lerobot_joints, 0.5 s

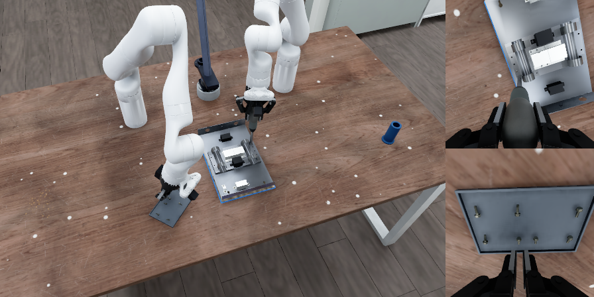R joints 24 45 19 99 -4 54 36, 465 -293 47, -23 -20 -95, 66 -75 0, 8. L joints 72 22 39 110 -17 54 -6, 342 62 181, 0 0 -100, -34 -94 0, 34. Camera 1131 -337 1096, -58 21 -78, 32 95 1
{"right_j1.pos": 24.0, "right_j2.pos": 44.9, "right_j3.pos": 19.2, "right_j4.pos": 98.5, "right_j5.pos": -4.5, "right_j6.pos": 53.6, "right_j7.pos": 35.9, "right_grip.pos": 9, "left_j1.pos": 72.2, "left_j2.pos": 21.8, "left_j3.pos": 38.5, "left_j4.pos": 109.5, "left_j5.pos": -16.9, "left_j6.pos": 54.1, "left_j7.pos": -5.9, "left_grip.pos": 40}

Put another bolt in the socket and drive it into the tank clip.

{"right_j1.pos": 23.8, "right_j2.pos": 46.4, "right_j3.pos": 18.7, "right_j4.pos": 99.2, "right_j5.pos": -4.7, "right_j6.pos": 51.3, "right_j7.pos": 35.9, "right_grip.pos": 10, "left_j1.pos": 72.3, "left_j2.pos": 22.0, "left_j3.pos": 38.5, "left_j4.pos": 110.1, "left_j5.pos": -17.0, "left_j6.pos": 53.1, "left_j7.pos": -5.9, "left_grip.pos": 0}
